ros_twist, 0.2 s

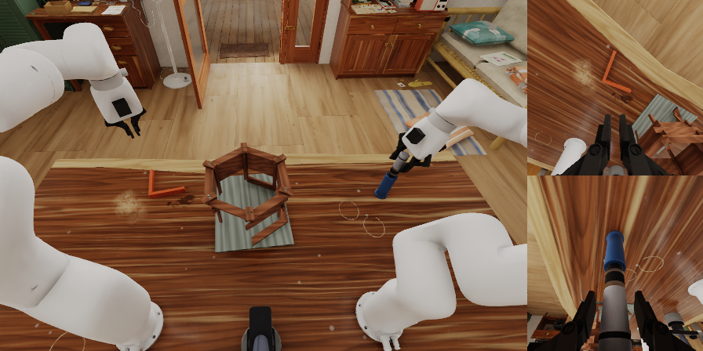R 473 -476 189, -6 35 -93, -98 -17 -1, 51. L 532 370 301, 0 0 -100, 56 -83 0, 11. Camera -83 -3 804, 64 -2 -77, -4 -100 0

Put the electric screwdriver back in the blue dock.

right_twist: {linear: {x: 0.000, y: 0.000, z: 0.000}, angular: {x: 0.00, y: 0.00, z: 0.00}}
right_gripper: {position: 0.050}
left_twist: {linear: {x: 0.000, y: 0.000, z: 0.000}, angular: {x: 0.00, y: 0.00, z: 0.00}}
left_gripper: {position: 0.011}
